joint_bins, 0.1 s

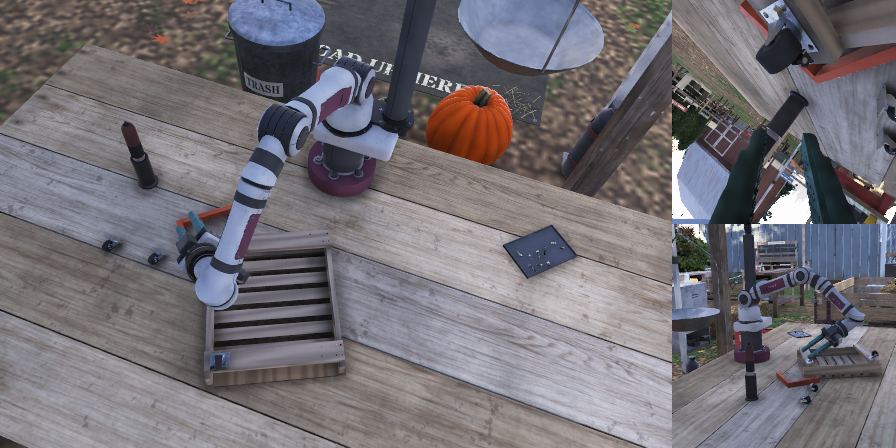R joints 7 64 69 -86 118 69, 354 -217 121, -62 -65 -44, 77 -38 -52, 28. Camera 806 200 986, -54 -13 -83, -33 94 7

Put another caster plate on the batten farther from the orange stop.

134 130 119 137 126 145 105
